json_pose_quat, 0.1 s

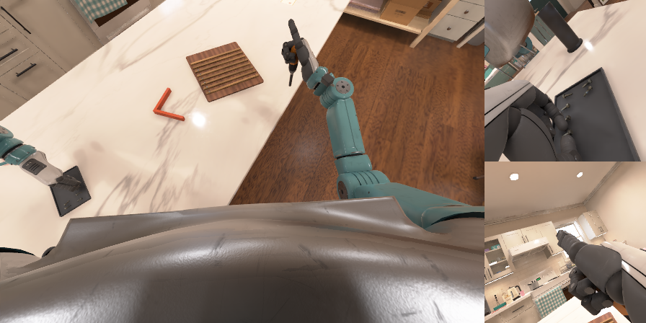R 612 -130 221, 24 97 -10, 89 -18 41, 0, tips 67 94 79, 22 38 61, 5 35 57. L 312 561 -2, -7 -10 -99, 58 80 -12, 3, tips 18 -34 104, 19 -60 108, 6 -44 74. Base. Head -4 68. Camera 136 -4 549, 37 -3 -93, -7 -100 0
{"right": {"position": [0.612, -0.130, 0.221], "rotation": [0.292, -0.474, -0.571, -0.603], "gripper": 0.000, "thumb": [0.067, 0.094, 0.079], "index": [0.022, 0.038, 0.061], "middle": [0.005, 0.035, 0.057]}, "left": {"position": [0.312, 0.561, -0.002], "rotation": [0.019, -0.308, -0.949, 0.057], "gripper": 0.003, "thumb": [0.018, -0.034, 0.104], "index": [0.019, -0.060, 0.108], "middle": [0.006, -0.044, 0.074]}, "base": [0.000, 0.000, 0.000], "head": [-0.068, 1.186]}

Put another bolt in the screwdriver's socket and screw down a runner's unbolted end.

{"right": {"rotation": [0.290, -0.475, -0.573, -0.602], "thumb": [0.063, 0.096, 0.079], "index": [0.023, 0.040, 0.059], "middle": [0.005, 0.039, 0.055]}, "left": {"position": [0.312, 0.561, -0.003], "gripper": 0.000, "thumb": [0.018, -0.036, 0.105], "index": [0.019, -0.056, 0.106], "middle": [0.006, -0.044, 0.072]}}
